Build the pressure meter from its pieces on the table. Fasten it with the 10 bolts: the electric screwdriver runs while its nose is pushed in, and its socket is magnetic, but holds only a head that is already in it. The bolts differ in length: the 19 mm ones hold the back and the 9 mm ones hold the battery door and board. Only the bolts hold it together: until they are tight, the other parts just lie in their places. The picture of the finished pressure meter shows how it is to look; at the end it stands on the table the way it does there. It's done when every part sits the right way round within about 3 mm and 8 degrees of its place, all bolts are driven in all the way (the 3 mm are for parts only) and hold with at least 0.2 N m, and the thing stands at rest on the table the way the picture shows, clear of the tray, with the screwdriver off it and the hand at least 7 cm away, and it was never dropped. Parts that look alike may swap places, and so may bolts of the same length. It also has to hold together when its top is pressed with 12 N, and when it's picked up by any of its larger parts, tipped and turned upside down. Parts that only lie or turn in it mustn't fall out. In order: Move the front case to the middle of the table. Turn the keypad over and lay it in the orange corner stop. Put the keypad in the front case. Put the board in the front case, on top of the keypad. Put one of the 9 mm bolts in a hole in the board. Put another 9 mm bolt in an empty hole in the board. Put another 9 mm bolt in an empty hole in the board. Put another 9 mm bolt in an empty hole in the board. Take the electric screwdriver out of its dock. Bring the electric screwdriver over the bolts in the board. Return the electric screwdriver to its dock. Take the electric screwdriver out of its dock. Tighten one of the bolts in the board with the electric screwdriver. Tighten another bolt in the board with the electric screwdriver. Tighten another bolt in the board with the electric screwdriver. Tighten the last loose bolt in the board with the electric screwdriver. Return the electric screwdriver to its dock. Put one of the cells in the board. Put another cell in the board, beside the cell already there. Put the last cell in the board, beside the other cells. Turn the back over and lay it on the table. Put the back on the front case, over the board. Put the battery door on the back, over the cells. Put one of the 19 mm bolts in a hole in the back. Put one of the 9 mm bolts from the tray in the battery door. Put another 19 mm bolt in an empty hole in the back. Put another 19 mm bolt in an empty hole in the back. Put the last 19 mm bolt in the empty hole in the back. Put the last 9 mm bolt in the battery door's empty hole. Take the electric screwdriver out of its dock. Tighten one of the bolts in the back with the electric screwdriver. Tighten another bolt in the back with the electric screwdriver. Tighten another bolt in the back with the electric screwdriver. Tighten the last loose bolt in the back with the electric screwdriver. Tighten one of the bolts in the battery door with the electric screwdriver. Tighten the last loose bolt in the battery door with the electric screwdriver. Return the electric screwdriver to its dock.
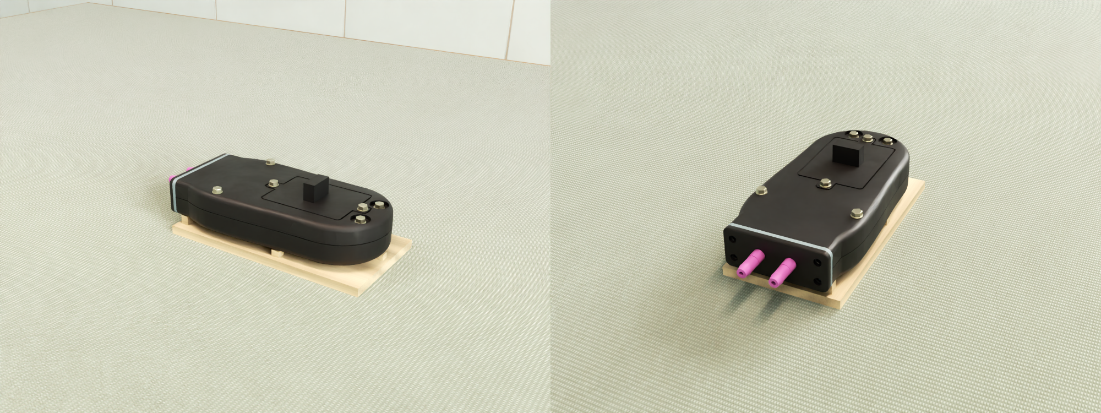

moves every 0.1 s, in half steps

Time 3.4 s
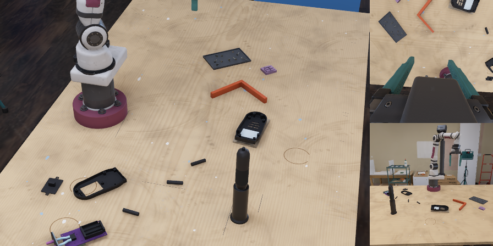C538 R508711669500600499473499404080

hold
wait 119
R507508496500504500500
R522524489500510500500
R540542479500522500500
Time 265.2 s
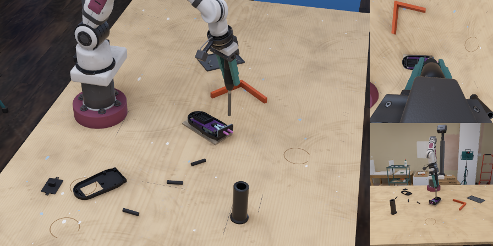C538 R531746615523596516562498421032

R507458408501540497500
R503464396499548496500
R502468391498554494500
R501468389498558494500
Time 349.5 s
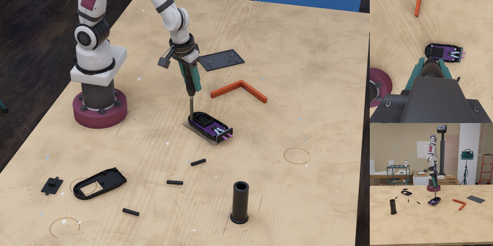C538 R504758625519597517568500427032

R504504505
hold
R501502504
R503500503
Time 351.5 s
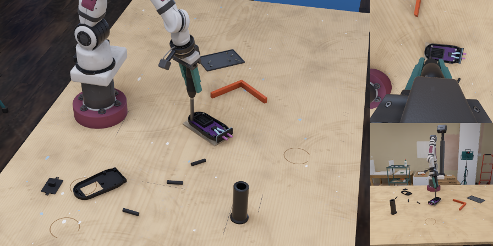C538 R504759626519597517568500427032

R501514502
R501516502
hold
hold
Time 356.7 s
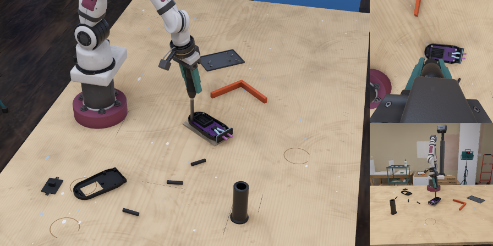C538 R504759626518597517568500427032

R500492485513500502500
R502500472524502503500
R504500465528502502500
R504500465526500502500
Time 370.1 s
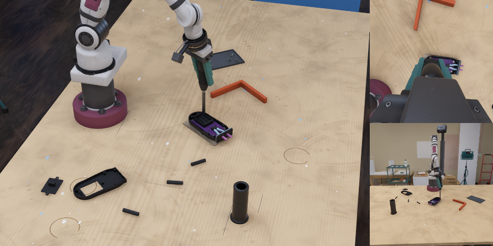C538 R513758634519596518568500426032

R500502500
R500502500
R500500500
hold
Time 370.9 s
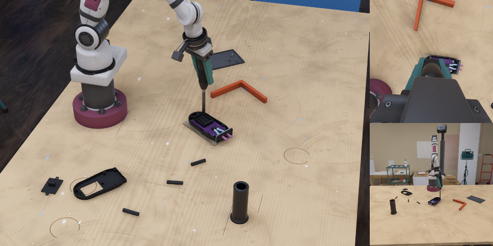C538 R513757634519596518568500426032

R499500498
R500496500
R503492501
R503488501
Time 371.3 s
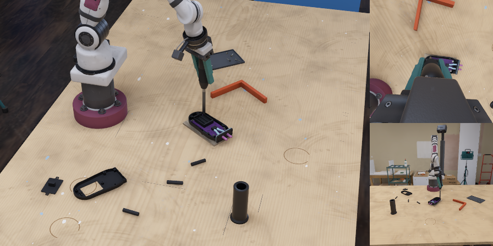C538 R513756634519597517568500426032

R501488502
R503492503
R508496506
R511498507
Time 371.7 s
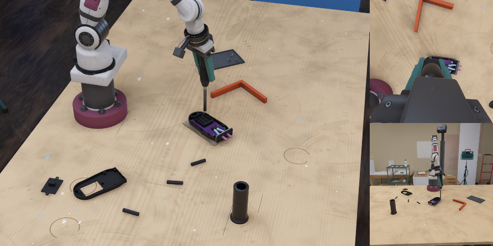C538 R514755635519597517568500426032

R511498507
R508498504
hold
hold
hold
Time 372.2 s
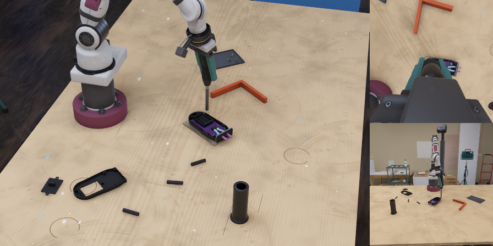C538 R516755635519597517568500426032

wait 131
R496498499
R490498495
R487498491
R489500493
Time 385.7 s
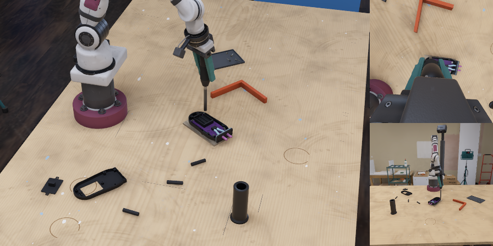C538 R514755634519597517568500426032

R493502498
R497504499
R500504500
R500504500
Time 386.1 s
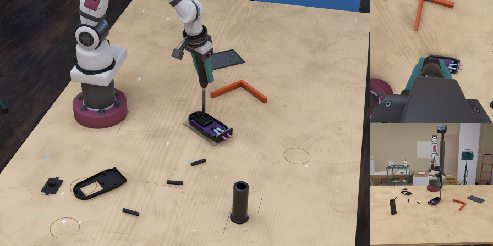C538 R513756634519597517568500426032

hold
R499502498
R499502498
R499502498
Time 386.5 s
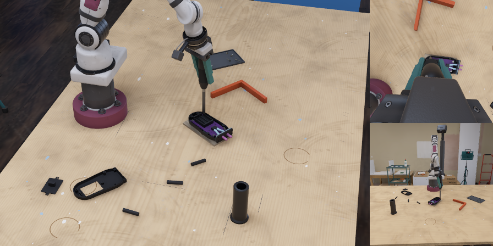C538 R513757634519597517568500426032

R500502500
hold
R501502502
R501502504
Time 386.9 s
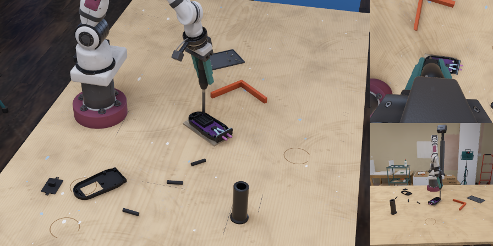C538 R513757634519597517568500426032

hold
R501504502
R500504500
R499504498
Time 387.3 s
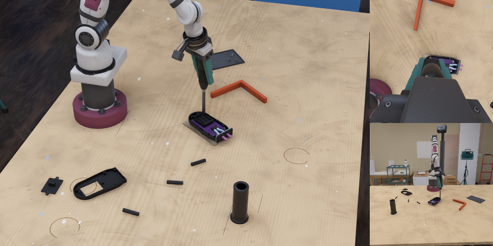C538 R513758634519597517568499426032

R499502496
R499502496
R496502495
hold
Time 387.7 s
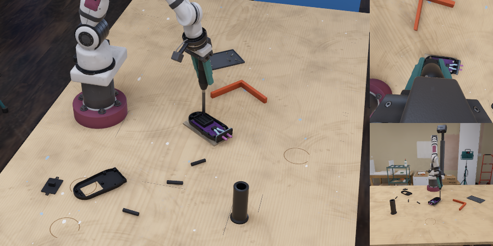C538 R513757633520596518568500426032

R497504497
R499502498
R499504498
R500506500
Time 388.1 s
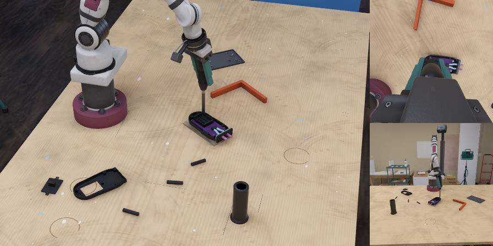C538 R513758633520596518568500426032

R501510502
R501512502
R501510502
hold
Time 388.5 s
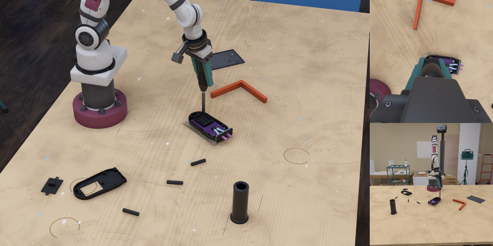C538 R513759633519597517568500426032

R500508500
hold
hold
hold
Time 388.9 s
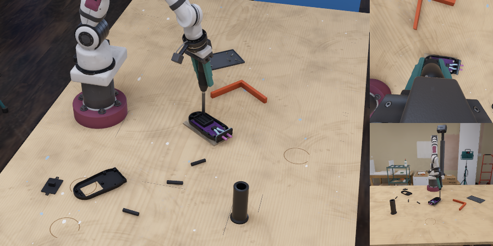C538 R513759633519597517568500426032

hold
hold
hold
R500510500
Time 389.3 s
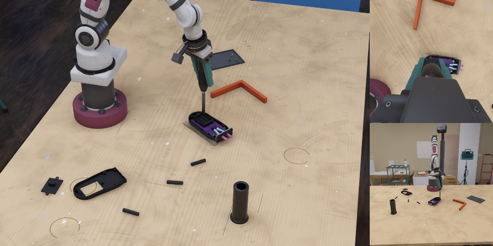C538 R513759633519597517568500426032

R500514500
hold
R498516501
hold
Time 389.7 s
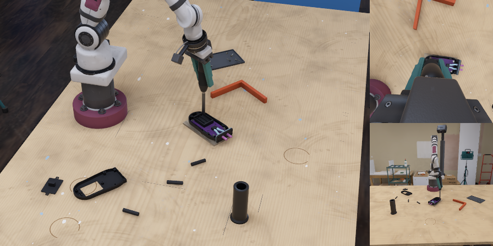C538 R513759633519597518568500426032

hold
hold
R501516502
hold
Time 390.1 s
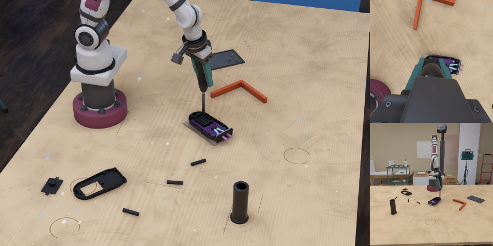C538 R513759633519597518568500426032

hold
hold
R498516501
hold
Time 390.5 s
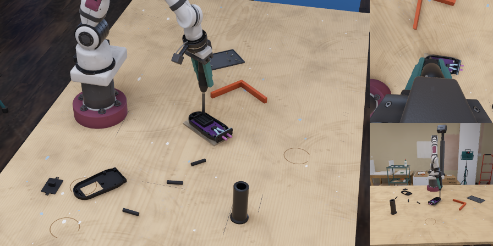C538 R513759633519597517568500426032

hold
hold
R501516502
hold
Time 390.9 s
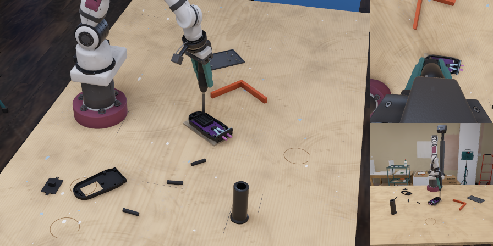C538 R513759633519597517568500426032

R498518501
R498516501
hold
hold
